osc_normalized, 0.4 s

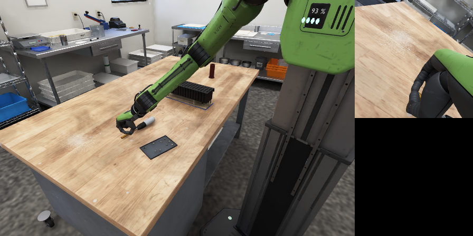R 300 -581 56, 8 -5 -100, 42 -90 8, 0, tips 18 39 106, 19 51 108, 7 45 64, -10 42 57. Base. Camera 571 132 606, -53 -65 -54, -78 63 0

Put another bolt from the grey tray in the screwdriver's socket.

[-0.026, -0.188, -0.100, 0.017, -0.040, -0.283, 1.00, 0.000, 0.000, 0.000, 0.000, 0.000, 0.000, 0.000, 0.000, 0.000, 0.000, 0.000, 0.000, 0.000, 0.000, 0.000]
